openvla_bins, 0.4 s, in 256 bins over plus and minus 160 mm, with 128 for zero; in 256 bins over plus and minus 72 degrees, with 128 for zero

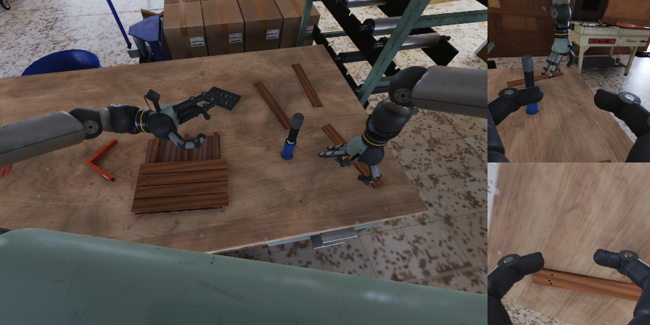R 337 31 683, 0 60 80, -63 -62 46, 47, tips 0 -33 129, 23 101 130, 0 32 130, -23 101 131. L -93 -92 555, 99 10 -6, -11 85 -51, 49, tips 0 34 129, 23 -100 131, 0 -32 131, -23 -103 129. Base. Camera 697, 0 -52 -86

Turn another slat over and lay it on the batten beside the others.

160 87 153 133 88 72 96 128 128 128 128 128 128 128 128 128 128 128 128 128 128 128 128 128 128 100 128 128 128 128 128 128 128 128 128 128 128 128 128 128 128
